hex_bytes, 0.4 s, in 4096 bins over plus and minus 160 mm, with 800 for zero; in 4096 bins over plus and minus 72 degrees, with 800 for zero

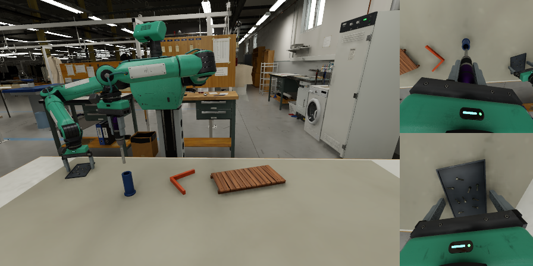R -655 499 914, 0 100 0, -99 0 -17, 110. L -322 233 704, 0 100 0, -94 0 34, 29. Base. Camera 515, -1 33 94, 100 4 0

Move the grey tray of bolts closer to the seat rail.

80280281A800800800000800800800800800800FF3800800800
